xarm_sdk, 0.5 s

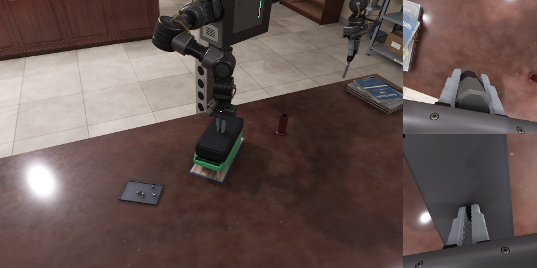R 464 -484 134, 0 0 -100, -90 -44 0, 7. L 618 181 331, 23 -4 -97, -14 -99 1, 29. Base. Camera 1160 -1177 922, -59 49 -64, 64 76 0
right.set_servo_cartesian([464.5, -484.4, 133.9, -179.9, -0.1, -63.6])
right.set_gripper_position(57)
left.set_servo_cartesian([618.0, 181.2, 331.3, 179.6, -13.6, -7.9])
left.set_gripper_position(224)
base.move(0.0, 0.0, 0.0)

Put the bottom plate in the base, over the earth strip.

right.set_servo_cartesian([466.5, -483.7, 131.2, -179.7, 0.0, -63.7])
right.set_gripper_position(1)
left.set_servo_cartesian([617.7, 181.0, 332.3, 179.6, -13.6, -7.9])
left.set_gripper_position(0)
base.move(0.2, 0.0, 0.0)
